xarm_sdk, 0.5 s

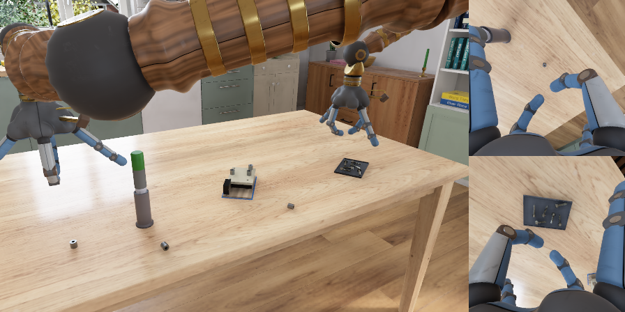R 570 -389 129, 0 0 -100, 38 92 0, 24, tips 0 -22 163, 144 0 159, 0 22 163, -144 0 160. L 779 527 190, -1 -1 -100, -94 33 0, 24, tips 0 22 163, 144 0 160, 0 -22 163, -146 0 157. Base. Camera 19 726 524, 66 -65 -38, -70 -71 0
right.set_servo_cartesian([570.2, -388.7, 129.0, -179.9, -0.1, 157.6])
right.set_gripper_position(104)
right.move_thumb(0.0, -21.9, 163.2)
right.move_index(144.0, -0.1, 159.4)
right.move_middle(0.0, 21.5, 163.1)
right.move_ring(-143.6, -0.1, 159.7)
left.set_servo_cartesian([778.5, 527.4, 190.3, 179.8, -0.8, -109.4])
left.set_gripper_position(105)
left.move_thumb(0.0, 21.8, 162.8)
left.move_index(143.9, 0.1, 159.5)
left.move_middle(0.0, -21.9, 162.8)
left.move_ring(-146.3, 0.0, 157.2)
base.move(0.0, 0.0, 0.0)

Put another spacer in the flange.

right.set_servo_cartesian([570.1, -389.1, 129.4, -179.9, -0.1, 157.6])
right.set_gripper_position(102)
right.move_thumb(0.0, -21.1, 163.4)
right.move_index(145.9, -0.1, 157.7)
right.move_middle(0.0, 21.6, 163.3)
right.move_ring(-146.4, 0.0, 157.1)
left.set_servo_cartesian([778.2, 529.3, 75.7, 180.0, -0.2, -109.9])
left.move_thumb(0.0, 21.9, 162.8)
left.move_index(146.6, 0.1, 156.9)
left.move_middle(0.0, -22.0, 162.8)
left.move_ring(-146.1, 0.0, 157.6)
base.move(-0.1, 0.0, 0.0)
